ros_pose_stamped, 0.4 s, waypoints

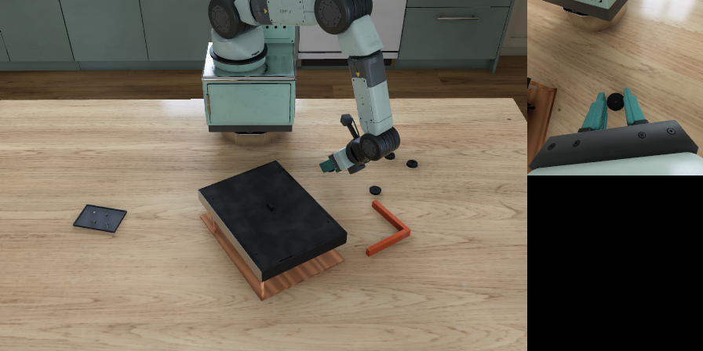R 233 222 45, -53 -44 -72, -64 77 0, 31. Camera 1460 63 1033, -77 -1 -64, -1 100 -1
pose: {position: {x: 0.2327, y: 0.2218, z: 0.0454}, orientation: {x: 0.316, y: -0.873, z: 0.127, w: 0.349}}
gripper: {position: 0.0310}

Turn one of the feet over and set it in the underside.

pose: {position: {x: 0.2924, y: 0.2524, z: 0.0654}, orientation: {x: 0.310, y: -0.896, z: 0.107, w: 0.298}}
gripper: {position: 0.0294}
